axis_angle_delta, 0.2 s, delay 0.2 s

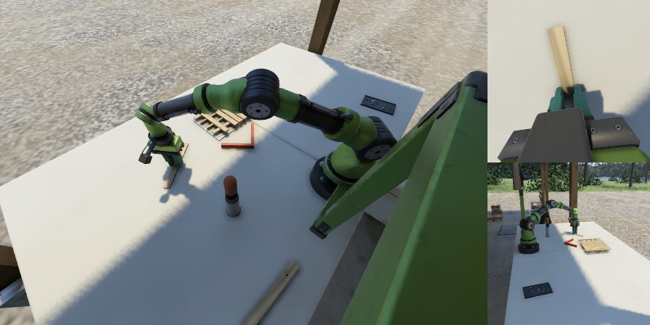R 475 328 776, 1 -1 -100, -82 -58 0, 22. Camera 29 445 1297, 40 -44 -80, -74 -67 0

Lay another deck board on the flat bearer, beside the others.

position: 0.1 -0.3 1.3; rotation: -0.02 0.07 1.00 0.5; gripper: 1.2
